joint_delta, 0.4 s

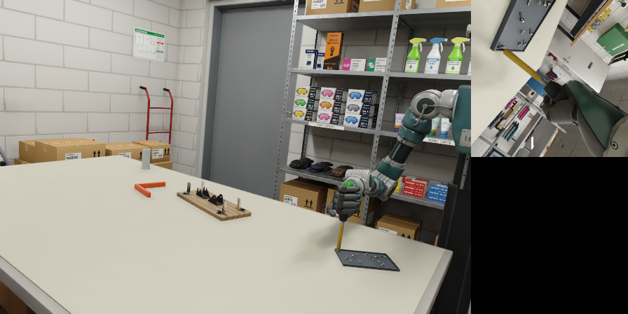R joints -7 20 5 111 31 -23 -103, 575 -287 143, 86 -51 -7, 50 86 -12, 0, tips 35 64 103, 20 38 68, 6 37 68, -9 33 64, -22 31 61. Torso joints 699. Base. Camera 1483 65 420, -79 -58 -18, -60 79 9

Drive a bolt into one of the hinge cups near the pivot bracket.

R574530445512461343473500t499502499i501509489m500506489r499509485l499509488 B500500500
